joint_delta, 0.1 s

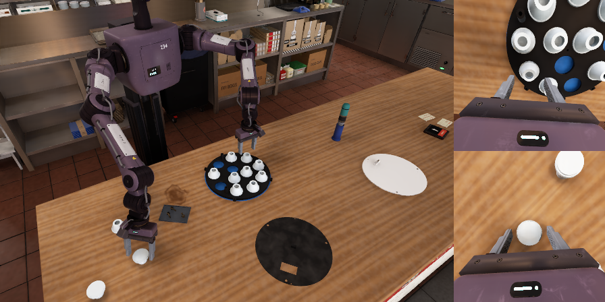R joints 83 34 -125 37 -52 8 -20, 642 -499 39, 19 -28 -94, -83 -56 0, 73. L joints 87 25 -106 72 -73 3 -57, 554 146 77, -1 0 -100, -26 -97 1, 63. Torso joints 728. Base. Camera 1216 -661 928, -54 55 -64, 71 70 0

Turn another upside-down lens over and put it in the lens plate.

R487490500482508505499500 L500500500501500500500500 B500500500
